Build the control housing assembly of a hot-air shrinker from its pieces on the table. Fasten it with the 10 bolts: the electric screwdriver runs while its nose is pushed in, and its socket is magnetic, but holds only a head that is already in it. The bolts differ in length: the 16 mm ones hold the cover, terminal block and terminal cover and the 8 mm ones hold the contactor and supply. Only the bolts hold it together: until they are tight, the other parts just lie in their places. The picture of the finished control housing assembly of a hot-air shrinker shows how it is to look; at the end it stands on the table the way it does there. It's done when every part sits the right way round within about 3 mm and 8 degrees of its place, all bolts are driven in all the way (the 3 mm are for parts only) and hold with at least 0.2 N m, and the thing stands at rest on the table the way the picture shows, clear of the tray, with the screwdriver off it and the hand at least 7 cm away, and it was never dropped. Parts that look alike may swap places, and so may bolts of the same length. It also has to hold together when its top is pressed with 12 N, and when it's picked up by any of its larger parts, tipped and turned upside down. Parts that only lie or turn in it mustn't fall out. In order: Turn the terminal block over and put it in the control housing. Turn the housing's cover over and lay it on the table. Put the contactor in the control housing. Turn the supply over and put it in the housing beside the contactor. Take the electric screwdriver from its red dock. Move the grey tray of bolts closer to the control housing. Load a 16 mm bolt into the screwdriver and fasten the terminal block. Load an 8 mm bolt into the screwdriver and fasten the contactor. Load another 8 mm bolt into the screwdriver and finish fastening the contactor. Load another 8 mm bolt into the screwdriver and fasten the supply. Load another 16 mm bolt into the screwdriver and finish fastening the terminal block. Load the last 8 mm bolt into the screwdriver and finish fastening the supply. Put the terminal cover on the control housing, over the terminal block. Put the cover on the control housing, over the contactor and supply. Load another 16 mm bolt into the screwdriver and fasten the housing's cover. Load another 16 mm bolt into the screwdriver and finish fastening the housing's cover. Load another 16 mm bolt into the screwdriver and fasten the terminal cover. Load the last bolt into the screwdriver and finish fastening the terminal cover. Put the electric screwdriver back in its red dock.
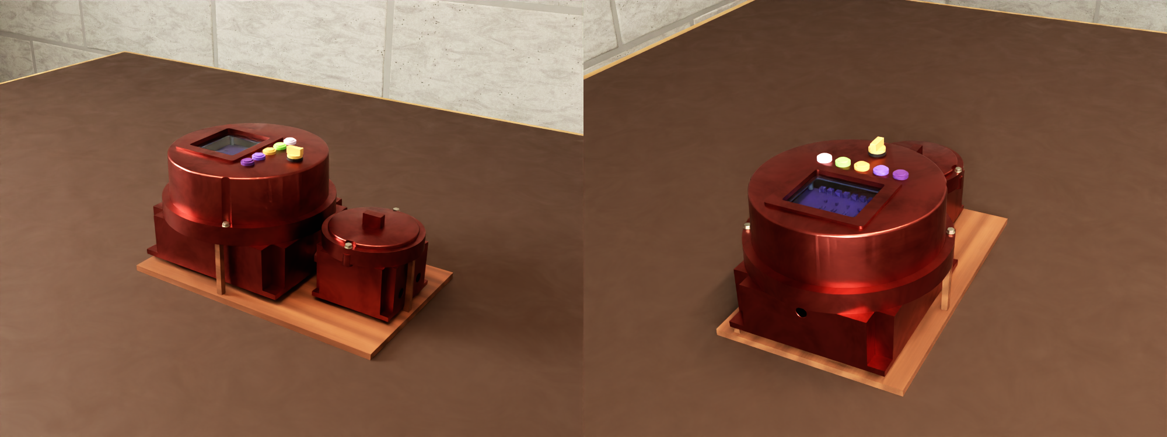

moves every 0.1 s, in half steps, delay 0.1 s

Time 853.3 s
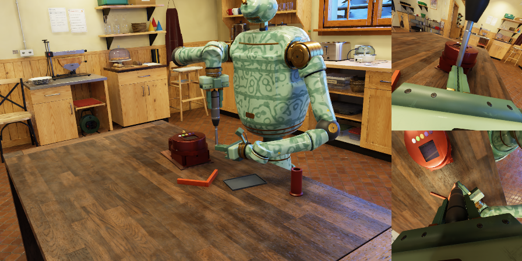C517 R514589603500600500597500525036e481541667 L514632603427510567568500574002e623613583

hold
R500494500500500500500
hold
hold
hold
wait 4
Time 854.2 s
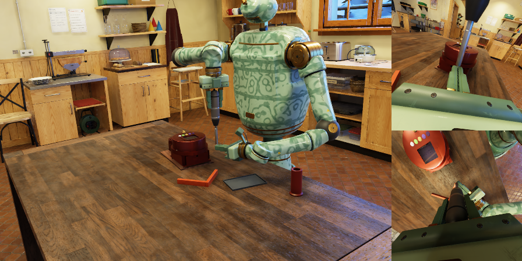C517 R514588603500600500597500523036e481541667 L514632603427510567568499574001e623613583

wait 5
L502502501500500500514
L502502501500500500508
hold
hold
hold
R502488501 L505500496
R500476500 L514502488
